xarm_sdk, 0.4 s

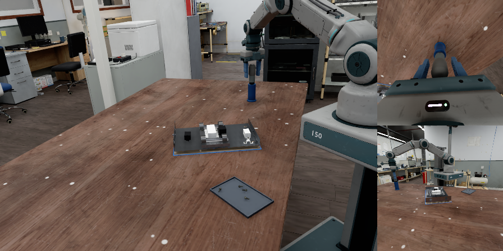R -119 -649 138, 0 0 -100, -98 18 0, 56. Base. Camera 864 394 497, -45 -80 -40, -85 52 -7
arm.set_servo_cartesian([-119.0, -649.1, 138.5, -179.7, 0.1, -100.2])
arm.set_gripper_position(435)
base.move(0.0, 0.0, 0.0)

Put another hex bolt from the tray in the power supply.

arm.set_servo_cartesian([-116.8, -646.4, 204.9, -179.7, 0.1, -100.2])
base.move(0.0, -0.1, 0.0)
